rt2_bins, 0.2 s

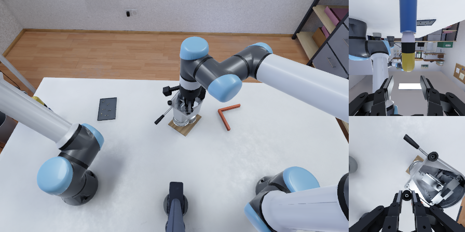R 331 -39 248, 0 -1 -100, 100 0 0, 19. L 390 721 195, -1 -100 0, 100 -1 0, 56. Camera -91 2 850, 53 2 -85, 3 -100 0

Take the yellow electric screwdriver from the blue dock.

0 128 129 121 128 128 128 222 130 126 120 128 128 123 87
